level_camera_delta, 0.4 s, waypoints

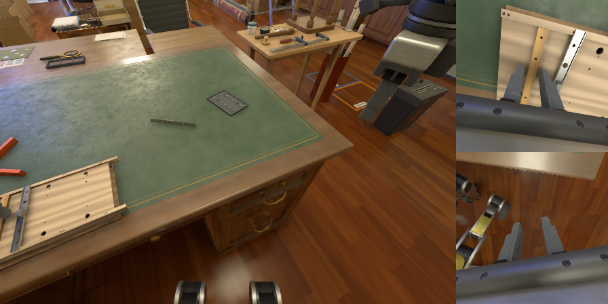R 254 204 272, 0 100 0, 71 -1 70, 30. L -517 411 160, 1 100 0, 89 -1 46, 25. Base. Head 0 50. Camera 460, 0 77 64, 100 0 0

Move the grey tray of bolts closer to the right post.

R500500500 L511443502500507500499 B500500500 E500499
